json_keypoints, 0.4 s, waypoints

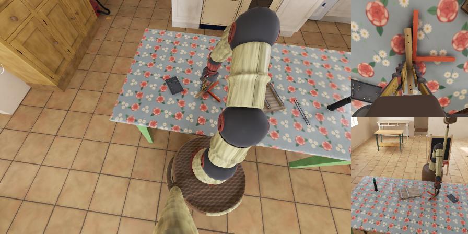R 523 -215 801, -2 5 -100, -89 -45 -1, 16. Base. Camera 34 170 1623, 38 -13 -91, -31 -95 0
{"arm": {"points": [525.1, -221.0, 921.0, 539.3, -207.1, 801.3, 507.0, -223.4, 801.0]}, "base": [0.0, 0.0, 0.000]}

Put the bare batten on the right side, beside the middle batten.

{"arm": {"points": [524.7, -220.9, 931.0, 534.7, -209.2, 811.2, 510.8, -221.2, 811.0]}, "base": [0.1, 0.2, 0.000]}
